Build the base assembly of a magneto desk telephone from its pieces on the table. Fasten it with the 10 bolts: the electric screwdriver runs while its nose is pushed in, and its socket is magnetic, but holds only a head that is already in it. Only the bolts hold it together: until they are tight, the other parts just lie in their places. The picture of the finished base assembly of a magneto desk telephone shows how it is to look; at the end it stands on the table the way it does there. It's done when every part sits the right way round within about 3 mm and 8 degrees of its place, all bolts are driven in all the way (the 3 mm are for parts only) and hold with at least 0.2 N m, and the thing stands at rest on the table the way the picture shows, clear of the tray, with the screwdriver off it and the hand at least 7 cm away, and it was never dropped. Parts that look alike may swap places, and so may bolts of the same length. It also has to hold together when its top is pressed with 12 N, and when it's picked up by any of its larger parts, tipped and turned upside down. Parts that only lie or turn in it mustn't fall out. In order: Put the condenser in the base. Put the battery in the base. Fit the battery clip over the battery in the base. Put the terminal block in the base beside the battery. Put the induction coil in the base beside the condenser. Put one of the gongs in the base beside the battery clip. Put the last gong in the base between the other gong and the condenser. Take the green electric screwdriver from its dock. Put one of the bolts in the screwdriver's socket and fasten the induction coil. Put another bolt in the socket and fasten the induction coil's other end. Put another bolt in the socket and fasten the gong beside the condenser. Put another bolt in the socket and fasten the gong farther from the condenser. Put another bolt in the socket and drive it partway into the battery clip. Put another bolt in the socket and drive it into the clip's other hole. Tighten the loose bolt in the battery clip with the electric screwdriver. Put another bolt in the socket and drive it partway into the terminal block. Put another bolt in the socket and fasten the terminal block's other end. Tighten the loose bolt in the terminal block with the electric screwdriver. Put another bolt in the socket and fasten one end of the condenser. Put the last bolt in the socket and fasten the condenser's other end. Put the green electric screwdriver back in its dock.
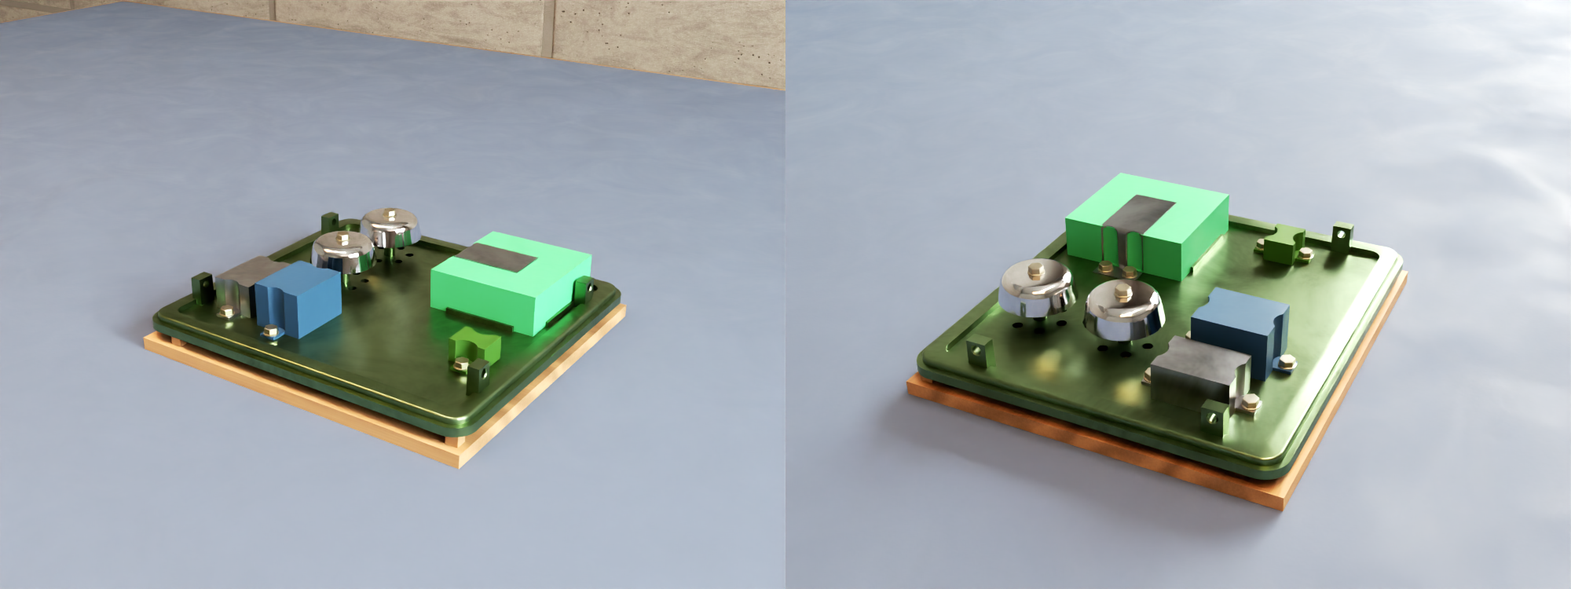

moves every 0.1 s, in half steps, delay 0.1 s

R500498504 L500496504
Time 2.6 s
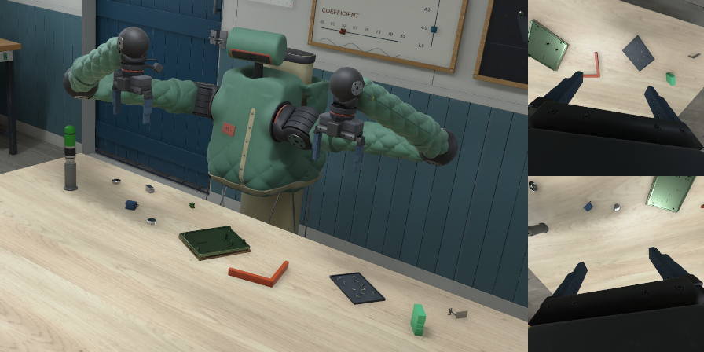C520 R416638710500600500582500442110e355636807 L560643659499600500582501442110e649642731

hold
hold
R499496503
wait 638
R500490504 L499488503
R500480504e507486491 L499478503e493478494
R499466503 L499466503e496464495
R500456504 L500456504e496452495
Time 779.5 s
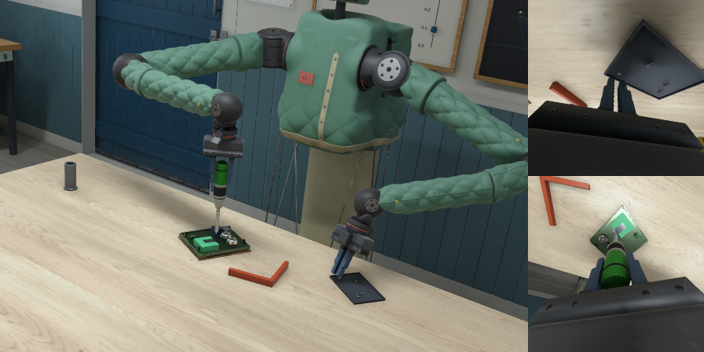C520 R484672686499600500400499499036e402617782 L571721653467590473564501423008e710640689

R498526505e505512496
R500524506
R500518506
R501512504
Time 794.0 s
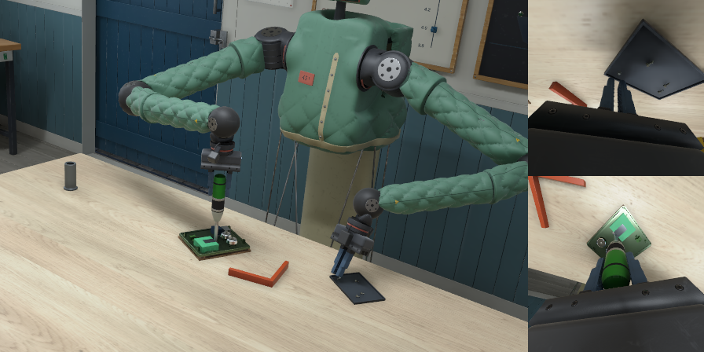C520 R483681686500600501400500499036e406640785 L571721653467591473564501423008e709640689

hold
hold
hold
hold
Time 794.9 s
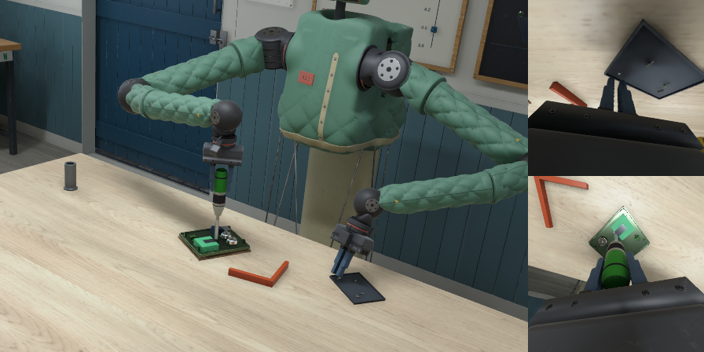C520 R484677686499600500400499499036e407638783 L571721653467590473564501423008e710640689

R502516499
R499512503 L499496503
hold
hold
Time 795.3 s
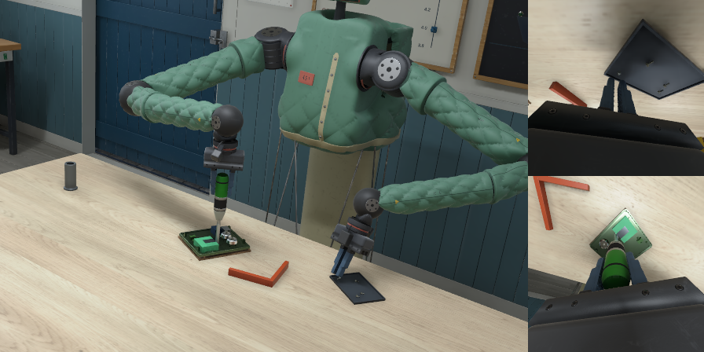C520 R485681684499600500400499499036e408640782 L571721653467591473564501423008e709640689

R499494503
hold
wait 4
R501496502
R501498502500506500500
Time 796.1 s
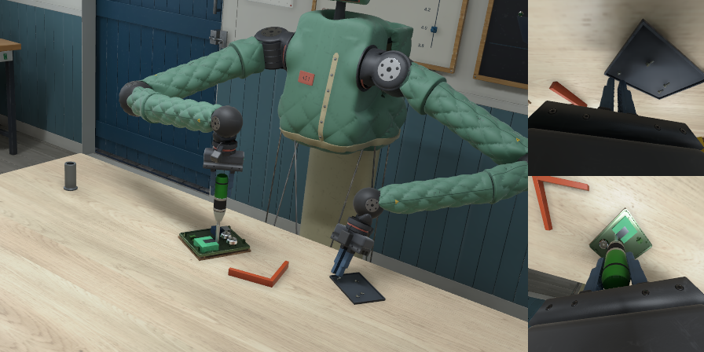C520 R485681684499600500400499499036e408640783 L571721653467590473564501423008e710640689

R501500502500532500500
R501500502500560500500
R501500502500576500500
R499498503500576500500
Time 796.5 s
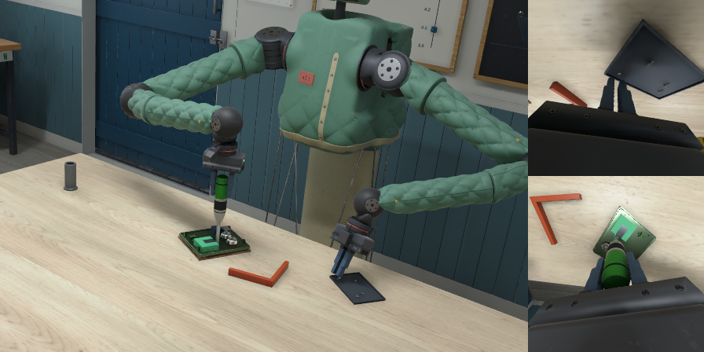C520 R485682684499600500404499527036e408642782 L571721653467590473564501423008e710640689

R499498503500578500500
R499498503500580500500
R499498503500576500500
R500498504500576500500
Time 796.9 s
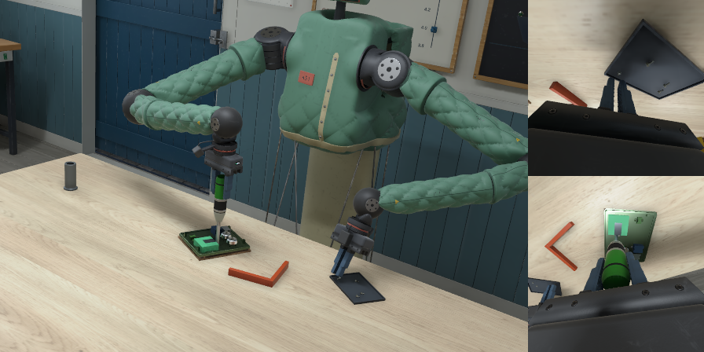C520 R485682684500600501433500574036e410647783 L571721653467590473564501423008e709640689

R499498503501578502500
R501496502501572502500
R501496502500548500500
hold
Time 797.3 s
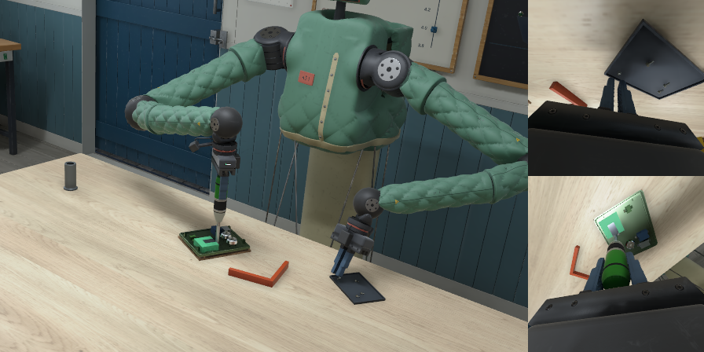C520 R486682684500600501479499598036e412652783 L571721653467590473564501423008e709640689

hold
hold
hold
hold
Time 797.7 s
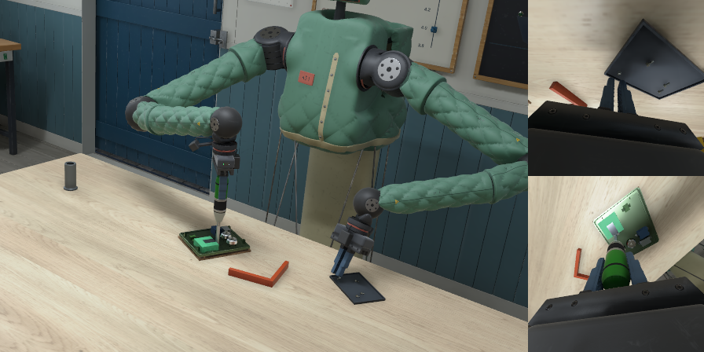C520 R486682684500600501482500598036e413653784 L571721653467590473564501423008e709640689

Re509510494
hold
R501498502
hold
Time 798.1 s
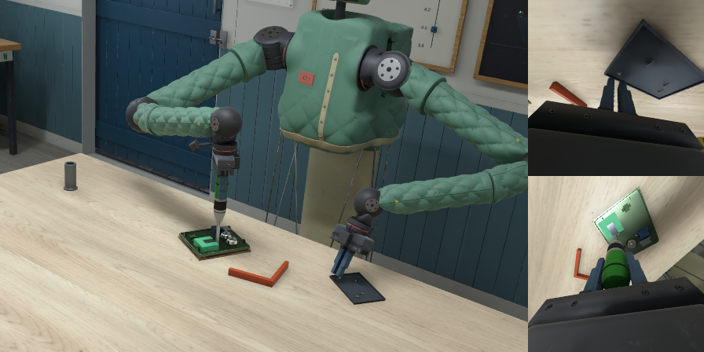C520 R486682684500600501482500598036e413654784 L571721653467590473564501423008e709640689

R501498502500514500500
R501498502500544500500
R499498503500568500500
R499498503498576501500
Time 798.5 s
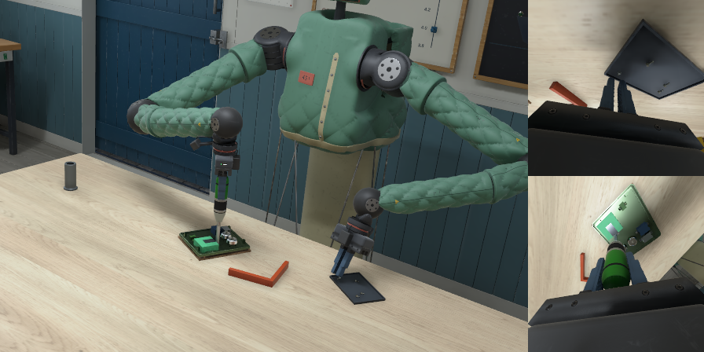C520 R486682684500600501502499600036e414655783 L571721653467590473564501423008e709640689

R499496503498578501500
R500496504500578500500
R500498504500578500500
R501498504500578500500
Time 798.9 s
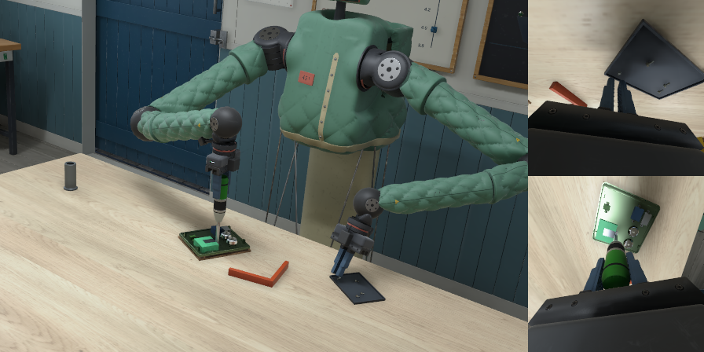C520 R485682684500600500555500584036e417661784 L571721653467590473564501423008e709640689

R501498504500578500500
R500498504500578500500
R499498503499564498500
R501496502500534500500
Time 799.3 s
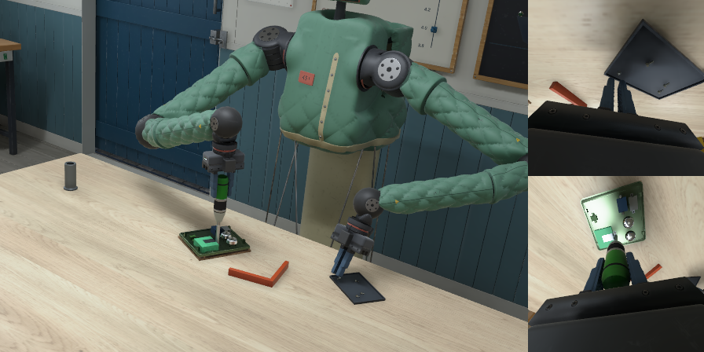C520 R486682684500600500590500543036e421668784 L571721653467590473564501423008e709640689

R501496502500510500500
hold
hold
hold
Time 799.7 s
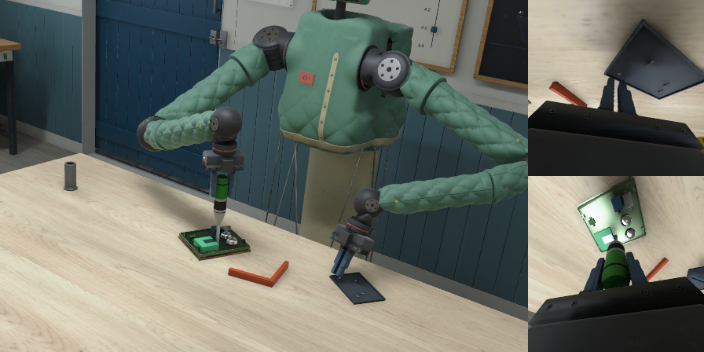C520 R486682684500600500594500535036e423670784 L571721653467590473564501423008e709640689

hold
Re509508496
hold
hold
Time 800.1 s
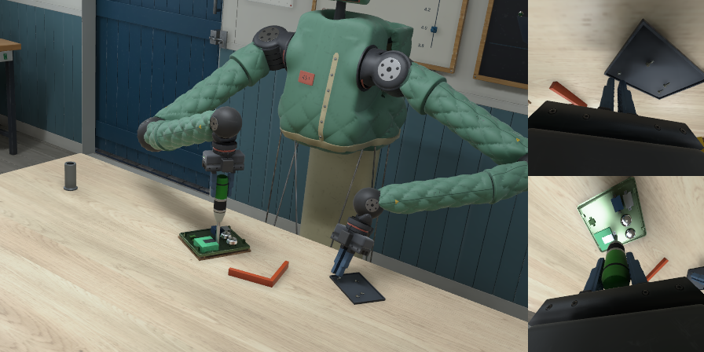C520 R486682684500600500594500535036e423671785 L571721653467590473564501423008e709640689

R501498502500496500500
R501498502500470500500
R501498502500440500500
R499498503499424498500
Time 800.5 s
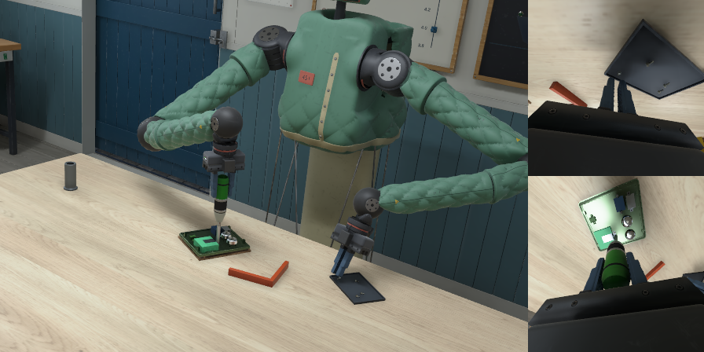C520 R486682684500600500588500547036e423670784 L571721653467590473564501423008e709640689

R499498503499422498500
R499498503500422500500
R499496503498422501500
R501498502498422501500
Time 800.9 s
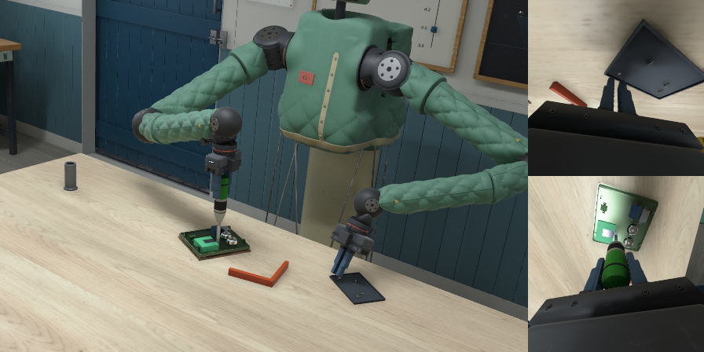C520 R486682684500600500550500587036e418663784 L571721653467590473564501423008e709640689

R501496502500422500500
R501496504500422500500
R500496504500428500500
R499498503500454500500
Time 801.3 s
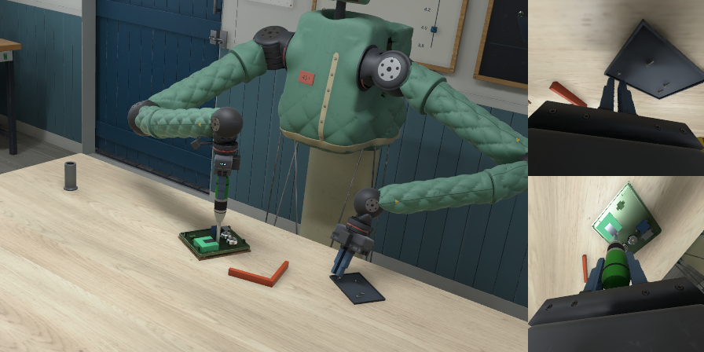C520 R486682684500600500496500600036e415657783 L571721653467590473564501423008e709640689

hold
hold
hold
hold
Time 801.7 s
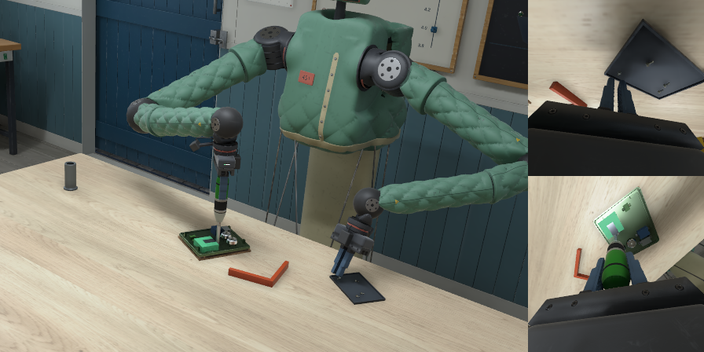C520 R486682684500600501482499598036e414654783 L571721653467590473564501423008e709640689

hold
hold
hold
hold
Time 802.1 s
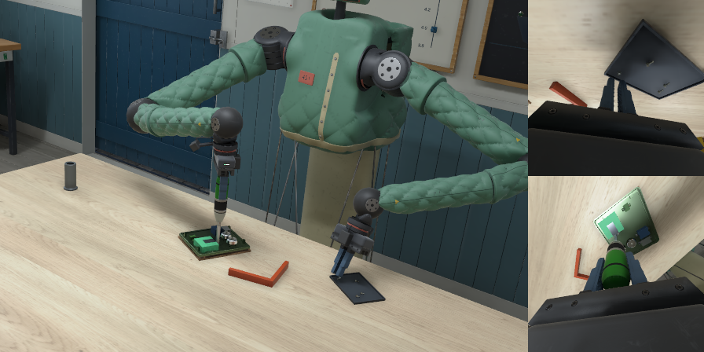C520 R486682684500600501483499598036e414654783 L571721653467590473564501423008e709640689

hold
R499496503500518500500
R499496503500548500500
R499498503498570501500
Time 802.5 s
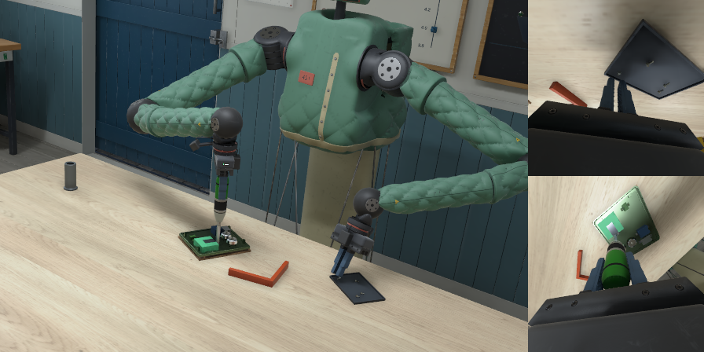C520 R486682684500600501491499600036e414655783 L571721653467590473564501423008e709640689

R499498503498578501500
R499496503500578500500
R499496503500578500500
R499496503500580500500
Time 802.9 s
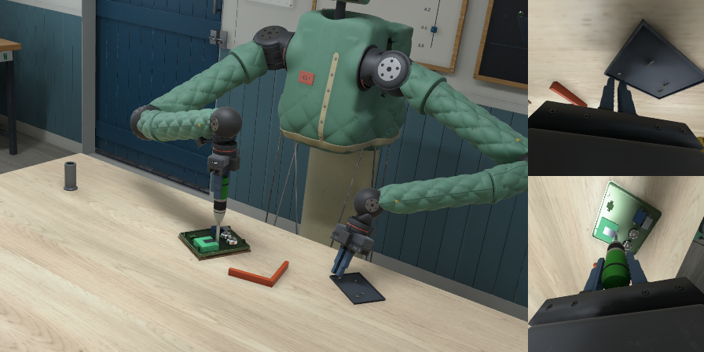C520 R486682684500600500544500590036e417661784 L571721653467590473564501423008e709640689

R499498503500578500500
R500498504500578500500
R500498504500578500500
R501498504500558500500
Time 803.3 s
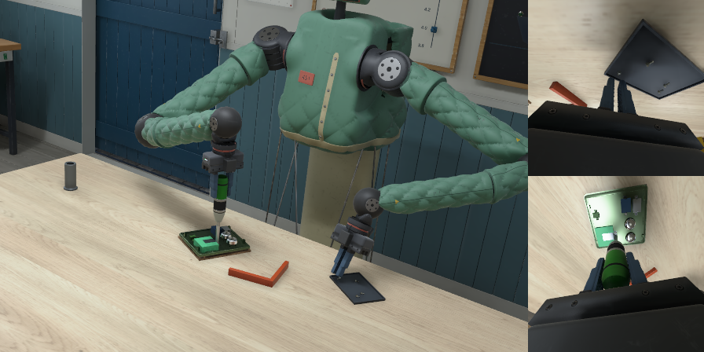C520 R485682684500600500585500552036e421667784 L571721653467590473564501423008e709640689

R501498502500528500500
hold
hold
hold
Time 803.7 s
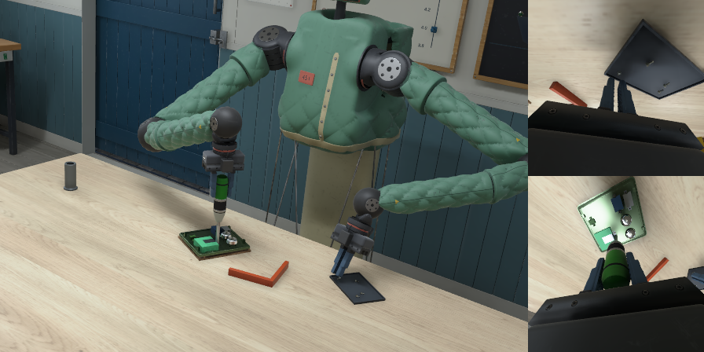C520 R486682684500600500594500534036e423671784 L571721653467590473564501423008e709640689

hold
hold
Re509510496
hold
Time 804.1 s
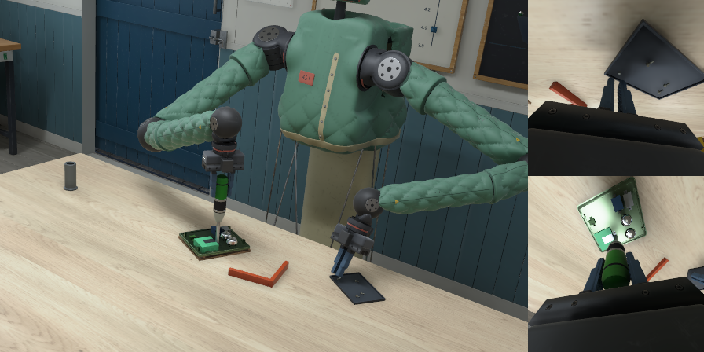C520 R485682684500600500594500535036e423671784 L571721653467590473564501423008e709640689

hold
hold
hold
hold
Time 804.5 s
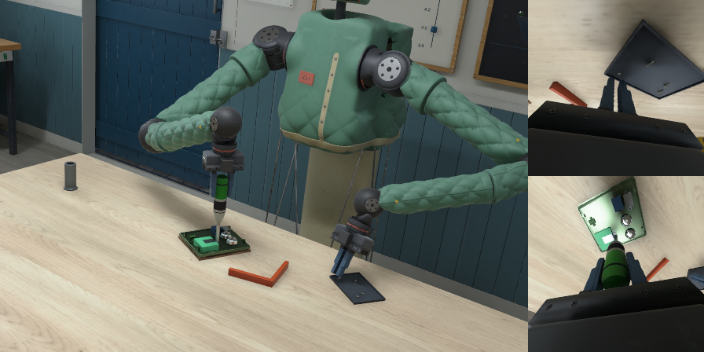C520 R485682684500600500594500535036e424672785 L571721653467590473564501423008e709640689

hold
hold
hold
hold
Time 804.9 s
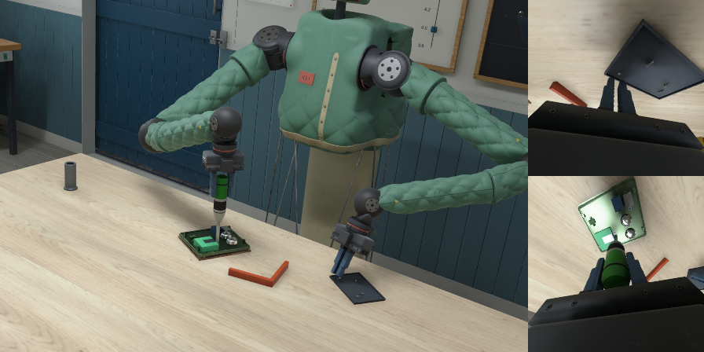C520 R485682684500600500594500535036e424672785 L571721653467590473564501423008e709640689

hold
hold
hold
hold
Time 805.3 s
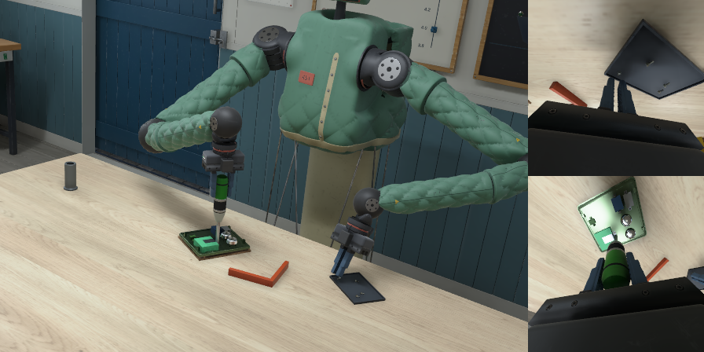C520 R485682684500600500594500535036e424672785 L571721653467590473564501423008e709640689

hold
hold
hold
hold
